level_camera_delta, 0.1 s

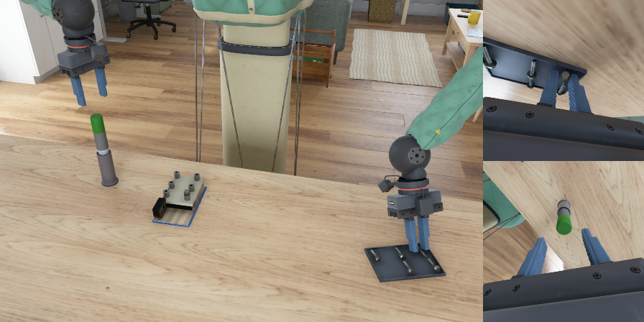R -372 455 977, 0 100 0, -56 0 -83, 56. L 402 701 707, 13 86 -49, 97 0 26, 18. Base. Camera 721, 0 55 83, 100 0 0

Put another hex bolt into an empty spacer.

R500500500 L500500500500500500491
